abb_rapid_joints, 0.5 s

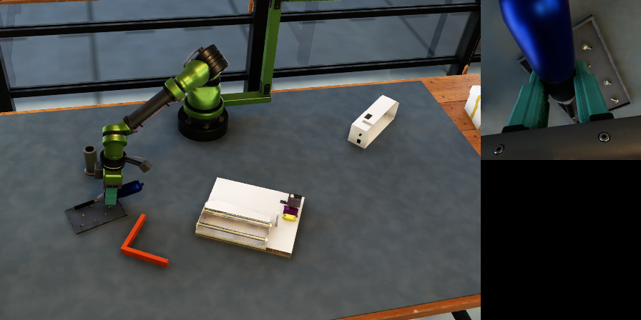R joints 3 48 -56 100 28 60 1, 322 -324 46, 0 -13 -99, 100 -4 0, 29. Camera 1477 -307 1243, -70 21 -68, 23 97 7
MoveAbsJ [3.0,48.3,-55.6,100.0,28.1,59.6,1.3], vmax, fine, tool0;
g_MoveTo 29.3;

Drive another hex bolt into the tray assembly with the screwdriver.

MoveAbsJ [4.9,49.1,-54.9,98.2,27.9,60.6,0.6], vmax, fine, tool0;
g_MoveTo 0.2;
